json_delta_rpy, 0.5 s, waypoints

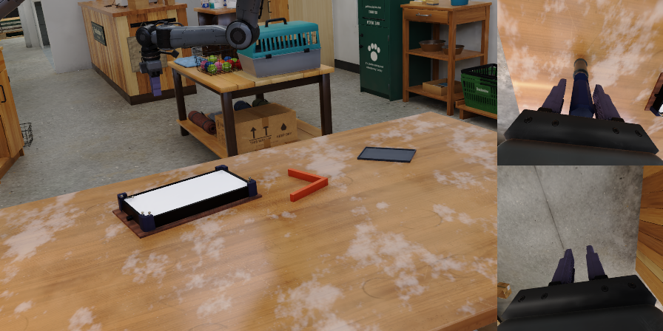R 508 -244 132, 4 -5 -100, -70 71 -7, 26. L 393 699 172, -1 0 -100, -71 -70 0, 52. Base. Camera -715 1507 583, 42 -84 -35, -91 -41 -10

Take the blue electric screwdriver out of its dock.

{"right": {"position": {"x": -0.6, "y": 0.0, "z": 0.8}, "rotation": {"roll": 0.1, "pitch": -0.1, "yaw": 0.3}}, "left": {"position": {"x": -1.0, "y": -2.6, "z": -6.0}, "grip": 0.12}}
